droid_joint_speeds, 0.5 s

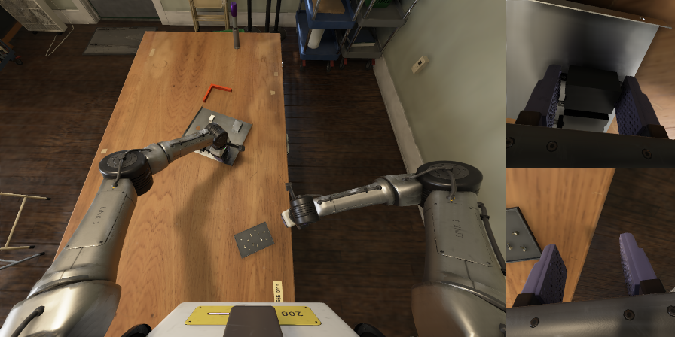R joints 69 40 -118 131 48 -73 78, 279 -152 98, -1 -1 -100, 41 -91 0, 56. L joints 64 20 -99 60 77 -63 -67, 588 149 26, 0 0 -100, -92 38 0, 56. Torso joints 415. Base. Head 0 69. Camera 216 0 779, 36 0 -93, 0 -100 0

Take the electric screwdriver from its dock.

[0.02, -0.01, -0.01, 0.01, 0.01, 0.00, 0.01, 0.40, 0.03, 0.01, -0.04, 0.02, 0.03, 0.02, 0.02, 0.40, 0.085, 0.000, 0.000, 0.000, 0.00, 0.00]
